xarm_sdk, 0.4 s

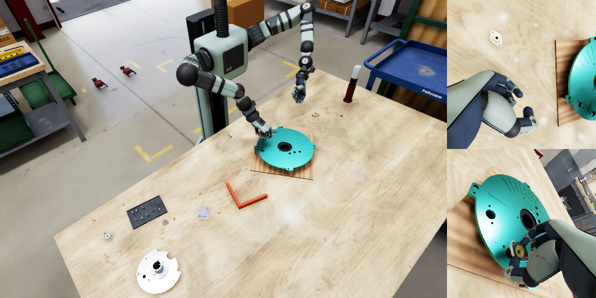R 501 -156 60, 1 -1 -100, 95 31 0, 12, tips 15 22 90, 15 56 92, 6 37 55, -9 36 48. L 451 121 106, 5 -95 -29, -38 -29 88, 11, tips 15 -23 91, 14 -56 92, 5 -36 62, -9 -34 55. Base. Camera 1137 -876 983, -56 41 -72, 65 75 -7
right.set_servo_cartesian([501.4, -156.4, 59.6, 179.8, 0.5, 108.0])
right.set_gripper_position(130)
right.move_thumb(14.7, 21.6, 90.4)
right.move_index(14.7, 56.2, 91.8)
right.move_middle(5.5, 37.0, 54.7)
right.move_ring(-8.5, 35.6, 48.0)
left.set_servo_cartesian([450.7, 121.4, 105.6, 108.5, -22.2, -4.0])
left.set_gripper_position(116)
left.move_thumb(14.6, -22.7, 90.9)
left.move_index(14.3, -56.2, 91.5)
left.move_middle(5.2, -36.4, 62.0)
left.move_ring(-8.7, -33.9, 55.0)
base.move(0.0, 0.0, 0.0)

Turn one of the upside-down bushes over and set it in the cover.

right.set_servo_cartesian([504.4, -154.8, 49.4, 170.2, -0.1, 109.4])
right.set_gripper_position(0)
right.move_thumb(14.2, 23.6, 89.2)
right.move_index(14.7, 50.9, 90.6)
right.move_middle(5.5, 37.0, 55.2)
right.move_ring(-8.5, 35.6, 47.9)
left.set_servo_cartesian([450.7, 121.3, 105.6, 108.5, -22.2, -4.0])
left.set_gripper_position(119)
left.move_index(13.9, -56.2, 91.5)
left.move_middle(5.2, -36.6, 61.9)
left.move_ring(-8.7, -33.9, 55.1)
